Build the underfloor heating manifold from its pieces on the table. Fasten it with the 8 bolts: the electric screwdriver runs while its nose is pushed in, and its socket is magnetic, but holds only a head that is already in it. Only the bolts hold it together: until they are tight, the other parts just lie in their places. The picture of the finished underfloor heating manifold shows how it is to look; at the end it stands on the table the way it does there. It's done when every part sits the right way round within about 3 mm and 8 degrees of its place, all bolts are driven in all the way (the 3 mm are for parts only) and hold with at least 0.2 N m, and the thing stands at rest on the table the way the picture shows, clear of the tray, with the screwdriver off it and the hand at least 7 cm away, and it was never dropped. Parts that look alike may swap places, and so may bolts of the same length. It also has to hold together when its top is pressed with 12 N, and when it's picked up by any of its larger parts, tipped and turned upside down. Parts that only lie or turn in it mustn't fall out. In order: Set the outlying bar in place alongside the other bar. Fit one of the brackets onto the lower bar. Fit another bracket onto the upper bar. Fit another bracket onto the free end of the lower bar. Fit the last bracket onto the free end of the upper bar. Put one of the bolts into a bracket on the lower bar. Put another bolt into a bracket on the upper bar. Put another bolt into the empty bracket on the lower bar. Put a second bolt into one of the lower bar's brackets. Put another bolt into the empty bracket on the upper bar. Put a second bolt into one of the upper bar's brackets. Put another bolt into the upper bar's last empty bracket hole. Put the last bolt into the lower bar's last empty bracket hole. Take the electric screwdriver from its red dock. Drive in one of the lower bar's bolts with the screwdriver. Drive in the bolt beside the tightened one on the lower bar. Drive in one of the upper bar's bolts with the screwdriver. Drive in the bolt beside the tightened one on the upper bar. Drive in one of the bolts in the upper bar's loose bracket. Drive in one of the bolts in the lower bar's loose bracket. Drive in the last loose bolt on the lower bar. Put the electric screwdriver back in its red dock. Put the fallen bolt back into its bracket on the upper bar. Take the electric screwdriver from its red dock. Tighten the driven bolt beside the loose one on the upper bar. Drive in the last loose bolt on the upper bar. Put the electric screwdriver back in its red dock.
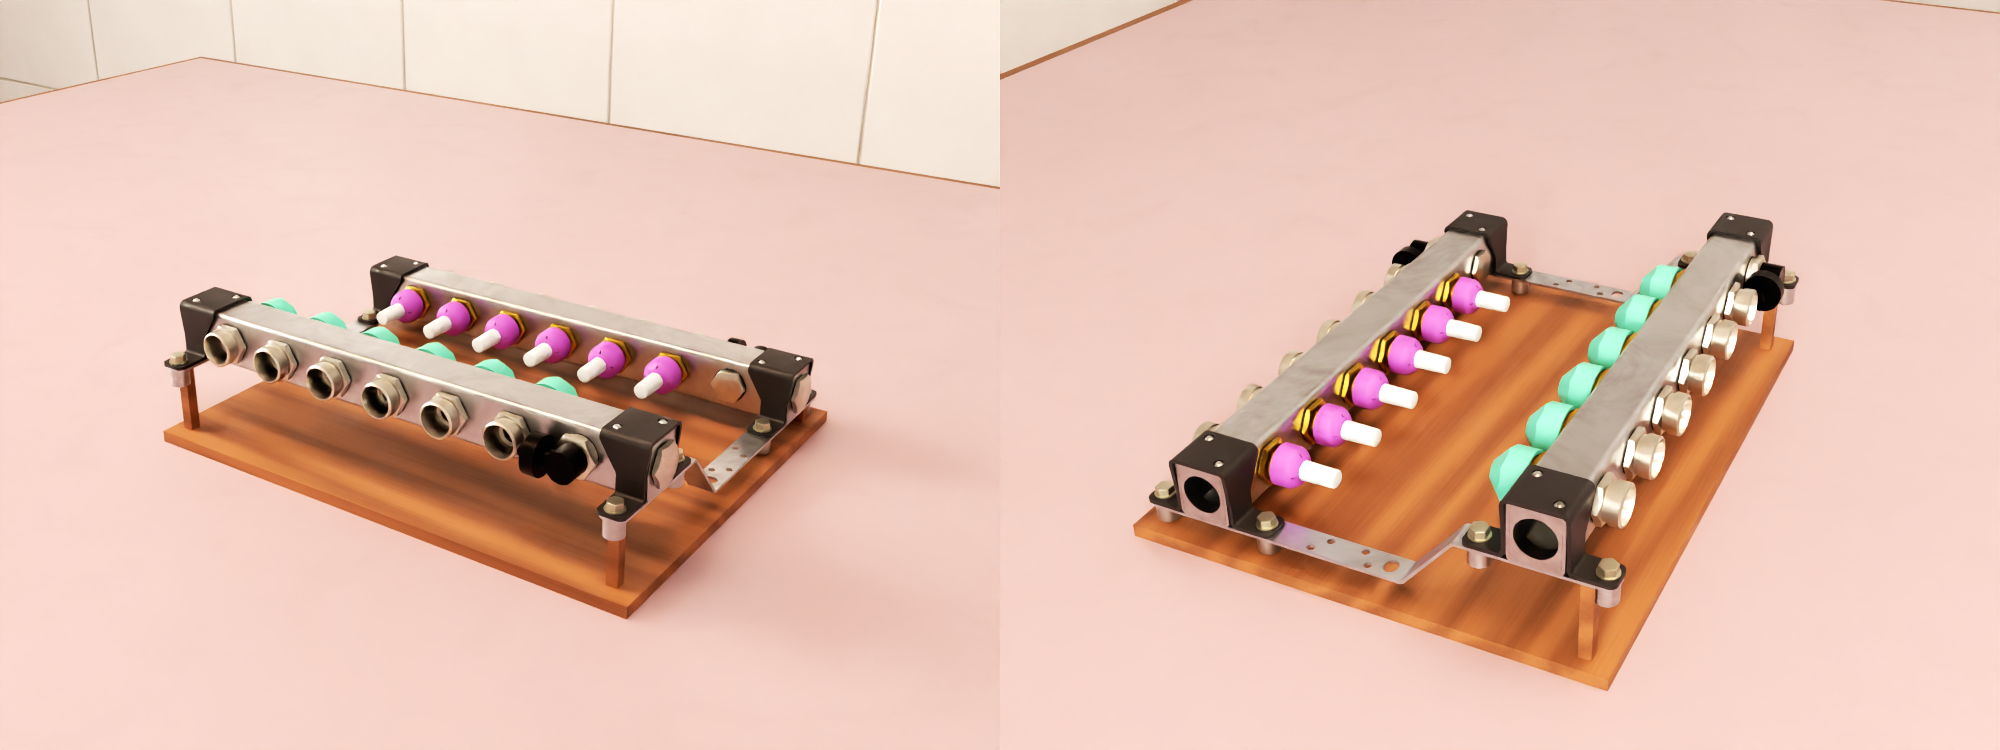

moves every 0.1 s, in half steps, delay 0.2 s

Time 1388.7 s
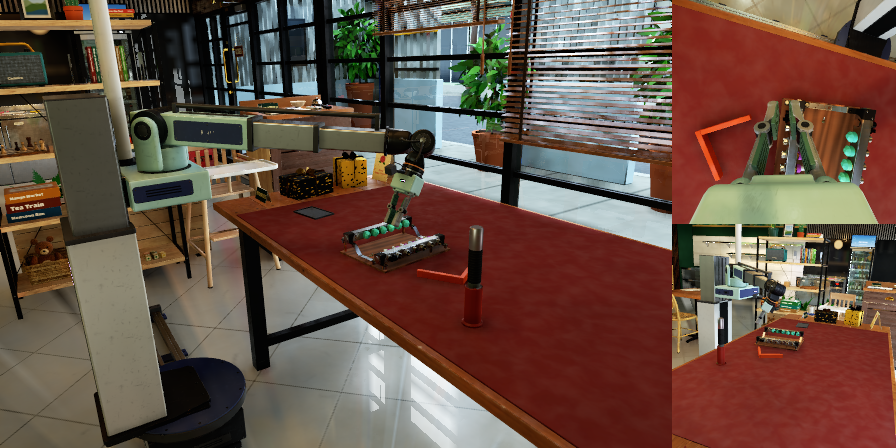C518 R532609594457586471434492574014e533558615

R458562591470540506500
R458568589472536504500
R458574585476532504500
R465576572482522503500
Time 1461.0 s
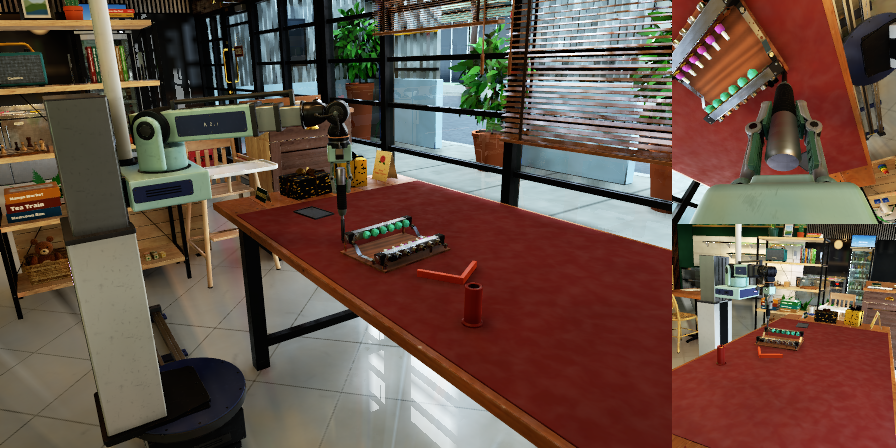C518 R499593633502600499400502496030e474537636

hold
hold
hold
hold
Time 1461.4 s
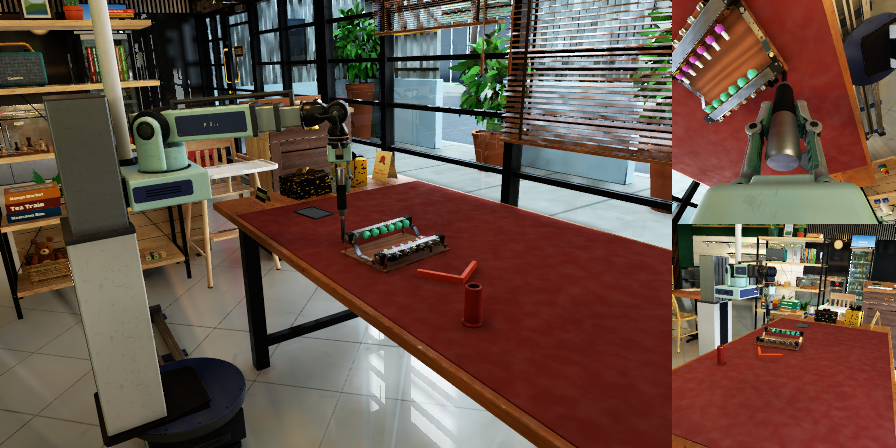C518 R499593633502600499400502496030e474537636

hold
R500504500
R500506500
R500508500
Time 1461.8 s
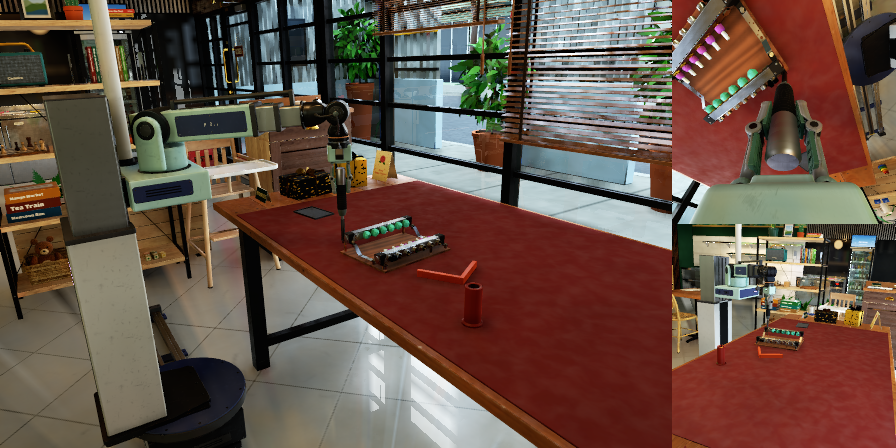C518 R499593633502600499400502496030e474537636

R500510500
R500510500
R500510500
hold
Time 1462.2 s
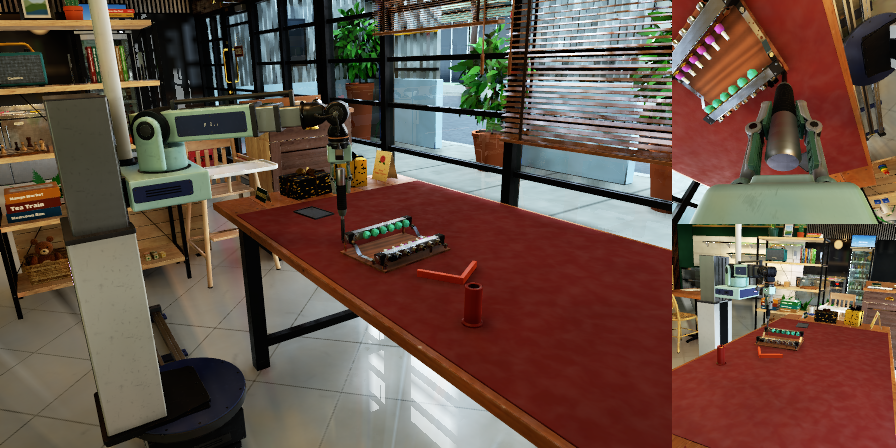C518 R499594633502600499400502496030e474538636

hold
R500508500
R500510500
hold
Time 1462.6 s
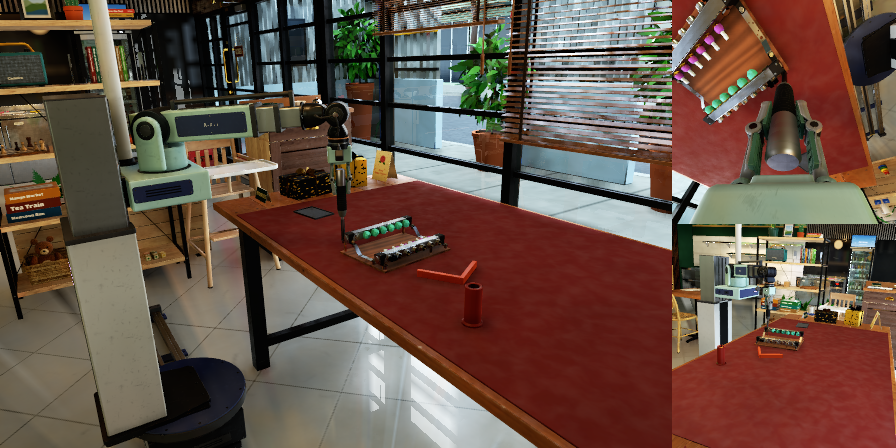C518 R499594633502600499400502496030e474538636

hold
hold
hold
R500510500
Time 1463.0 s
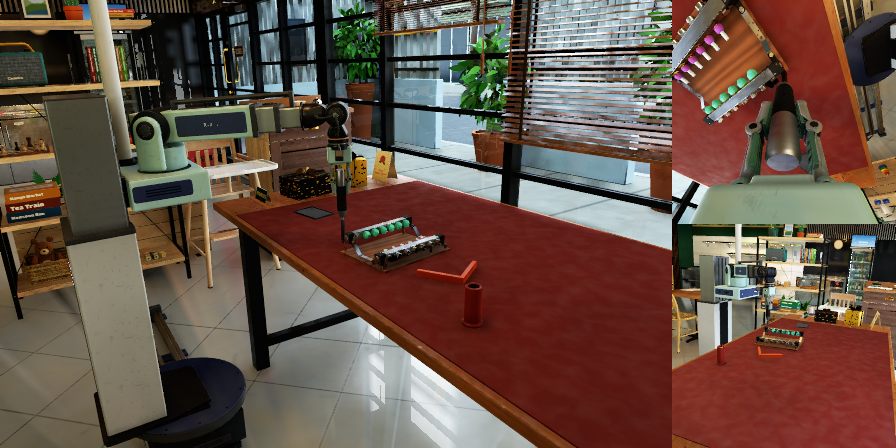C518 R499594633502600499400502496030e474538635

hold
hold
hold
hold
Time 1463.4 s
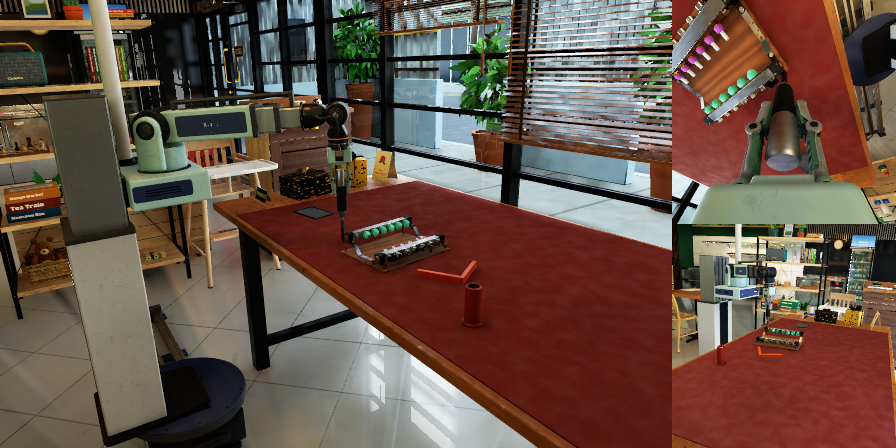C518 R499594633502600499400502495030e474538636

hold
hold
hold
hold
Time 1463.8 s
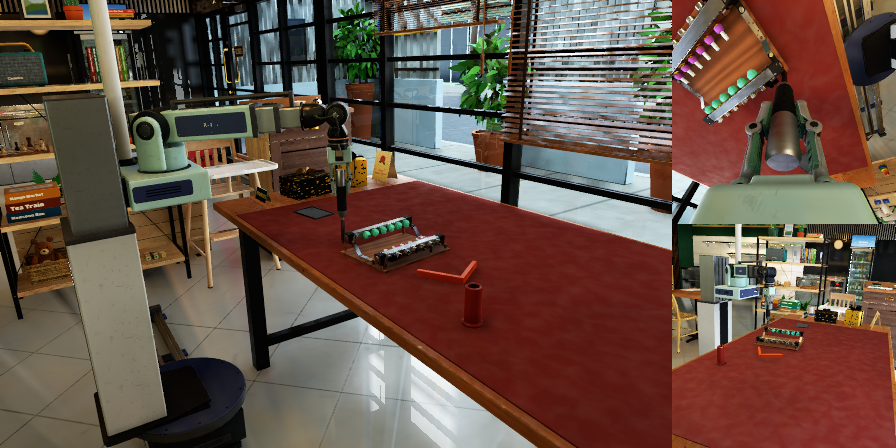C518 R499594633502600499400502496030e474538635

hold
hold
hold
hold
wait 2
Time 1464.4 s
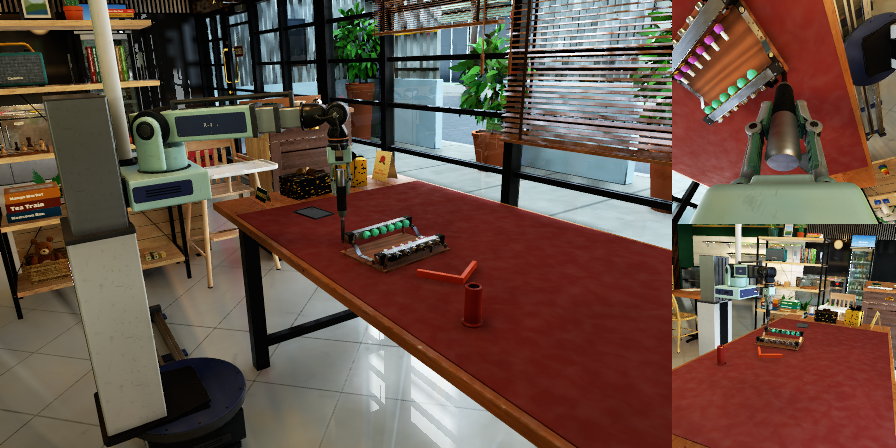C518 R499594633502600499400502496030e474538635

hold
hold
hold
hold
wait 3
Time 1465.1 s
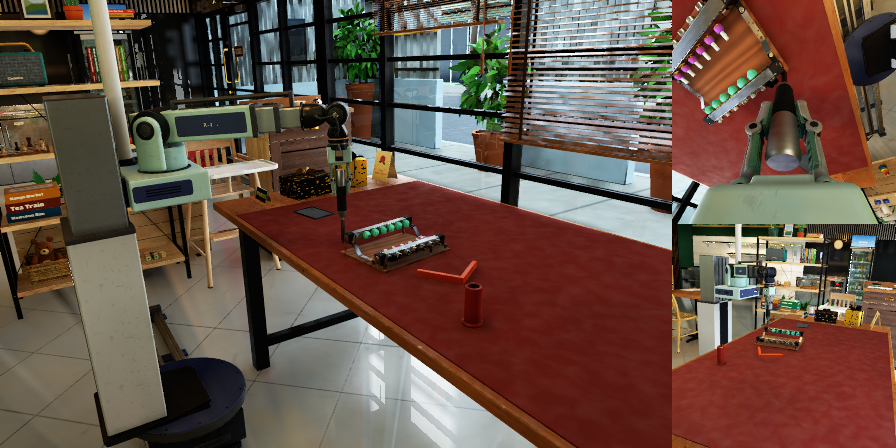C518 R499594633502600499400502496030e474538635

hold
hold
hold
hold
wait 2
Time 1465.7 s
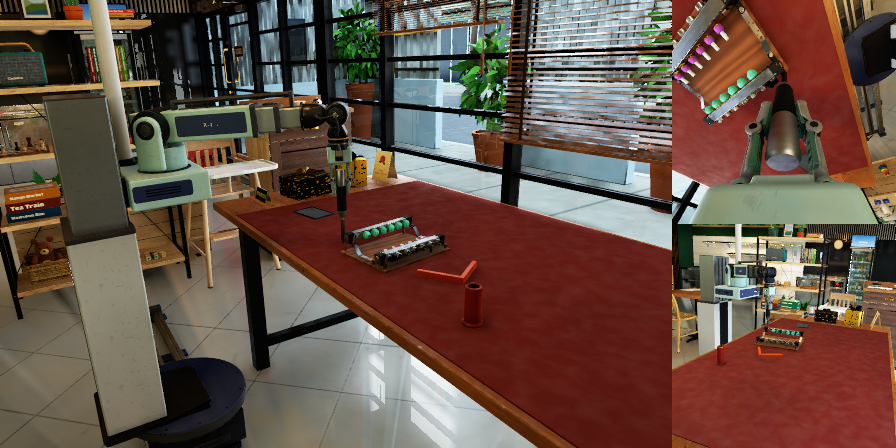C518 R499594633502600499400502496030e474538635

hold
hold
hold
hold
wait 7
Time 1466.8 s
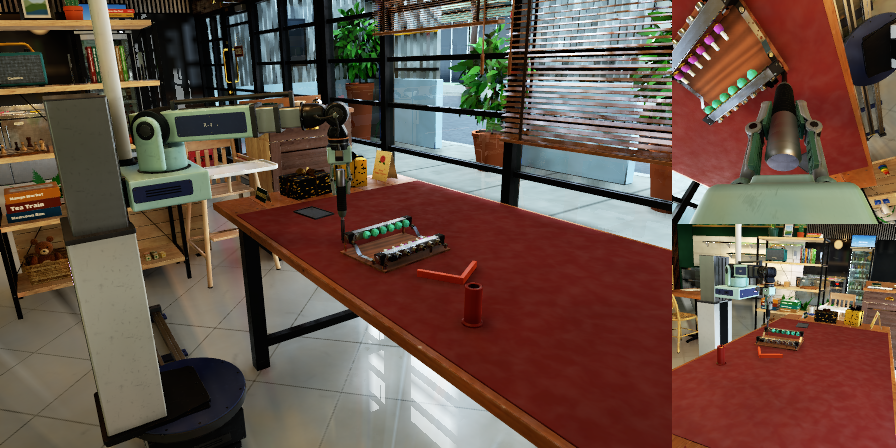C518 R499594633502600499400502496030e474538635

hold
hold
hold
hold
hold
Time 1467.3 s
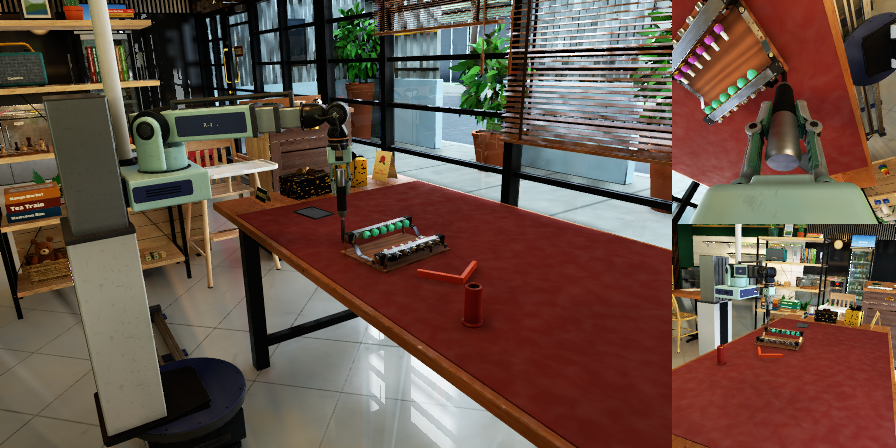C518 R499594633502600499400502496030e474538635

hold
hold
hold
hold
hold
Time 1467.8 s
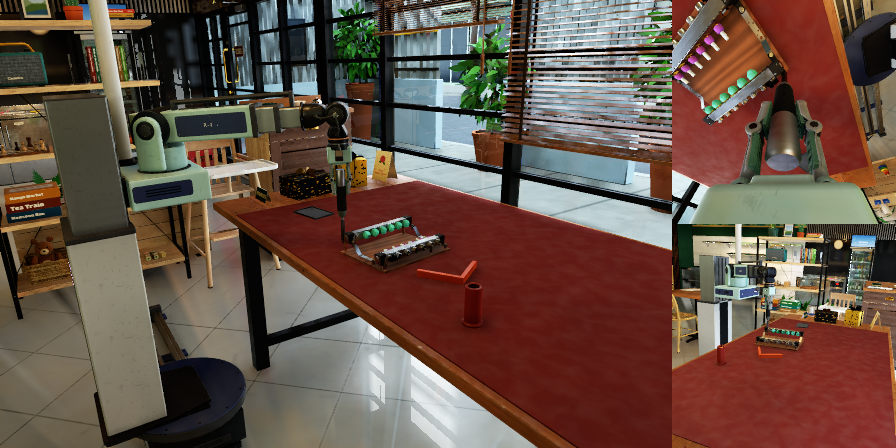C518 R499594633502600499400502496030e474538635

hold
hold
hold
hold
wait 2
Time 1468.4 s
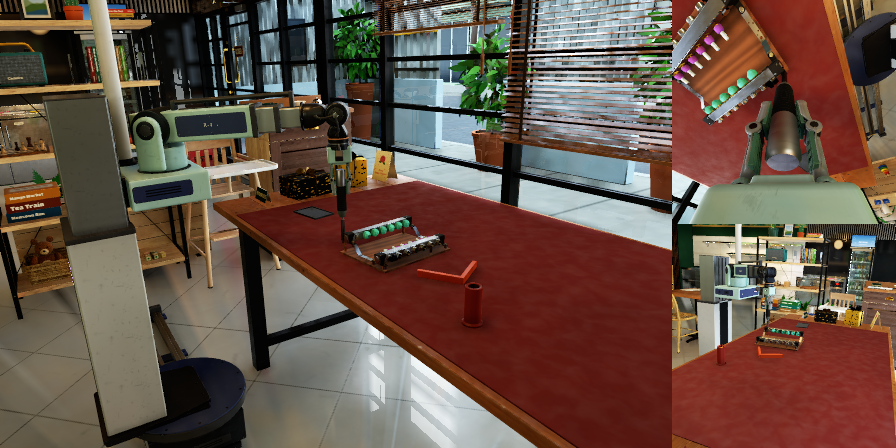C518 R499594633502600499400502496030e474538635

hold
hold
hold
hold
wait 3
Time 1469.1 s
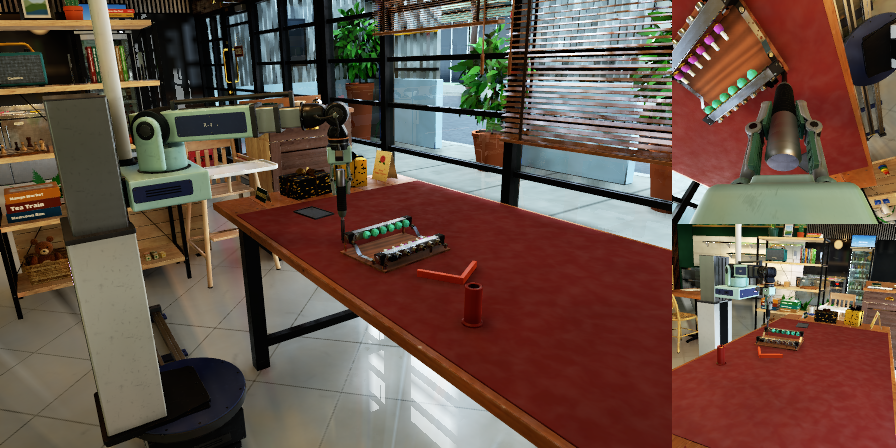C518 R499594633502600499400502496030e474538635

hold
hold
hold
hold
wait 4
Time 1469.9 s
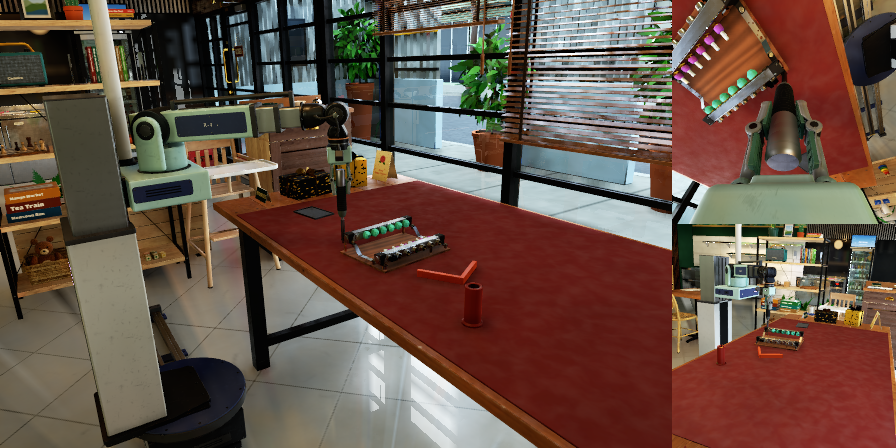C518 R499594633502600499400502496030e474538635

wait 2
R502508500
R500496500
R500482500
R500462500
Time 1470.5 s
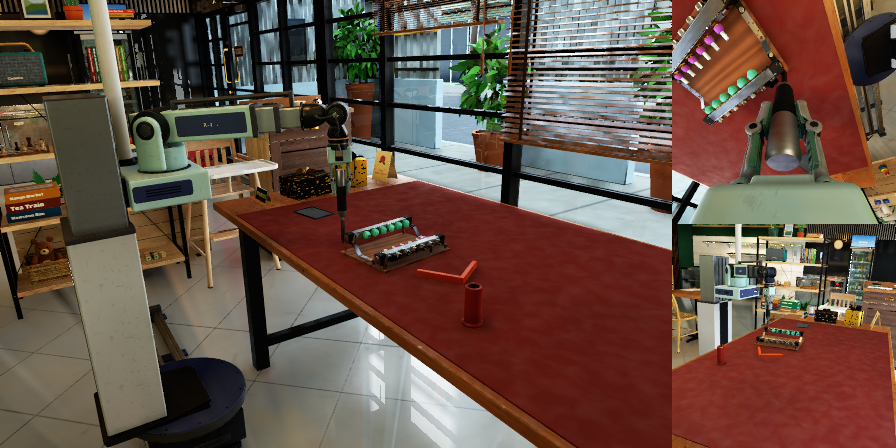C518 R499594633502600499400502496030e474538635

R500450498500502500500
R499442492502508498500
R497448482506516496500
R496458468510526495500
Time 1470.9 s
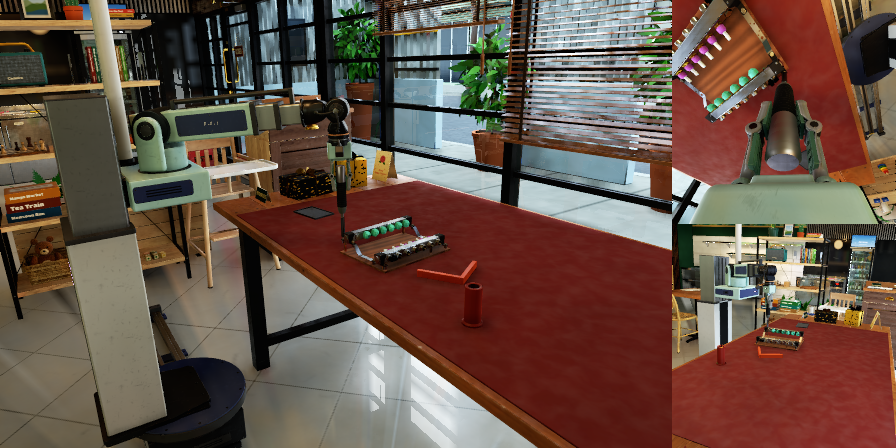C518 R499590633501600499400501496030e474535635

R497468456515532493500
R498476448517538491500
R498482444517540491500
R496486444519542491500
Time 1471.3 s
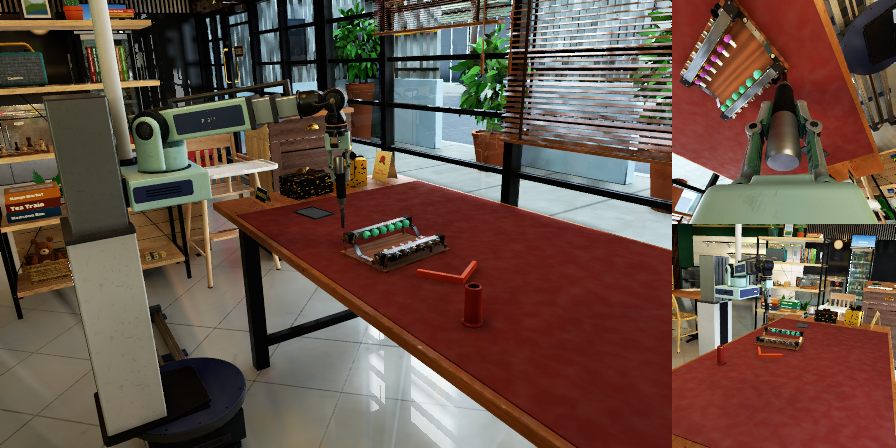C518 R499583629504600503400504507030e472529630

R496490442519542493500
R498494442518540495500
R500500444518538495500
R501508456514530497500
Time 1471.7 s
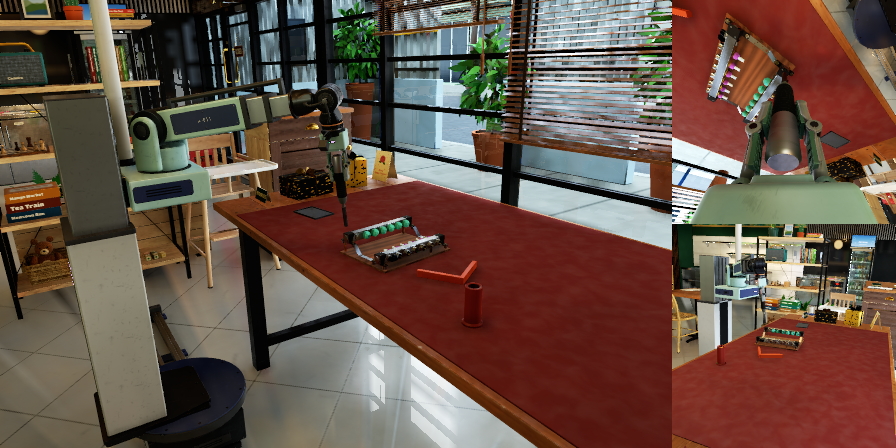C518 R498581620511599512405507530030e469528619

R502514468510522497500
R501512482506512498500
hold
hold
